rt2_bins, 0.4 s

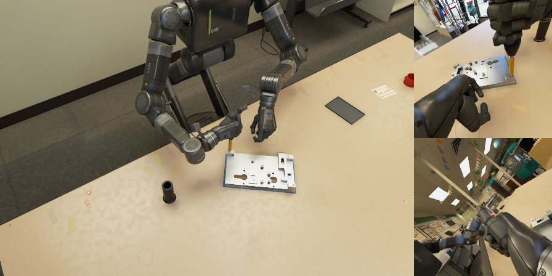R 421 -178 216, -67 73 8, 74 66 14, 0, tips 67 94 79, 22 33 68, 5 28 64, -11 25 60, -27 39 73. L 463 -105 49, -15 -28 -95, -92 39 3, 5, tips 18 -32 106, 18 -62 108, 7 -43 74, -9 -40 66, -21 -39 59. Base. Camera 1072 -720 1057, -54 35 -77, 54 84 0

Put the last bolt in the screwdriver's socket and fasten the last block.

0 128 128 127 128 128 128 255 128 128 128 128 128 128 128 128 128 128 128 128 128 128 128 128 128 128 128 128 128 241 128 128 128 128 128 128 128 128 128 128 128 128 128 128 128 128 128 128
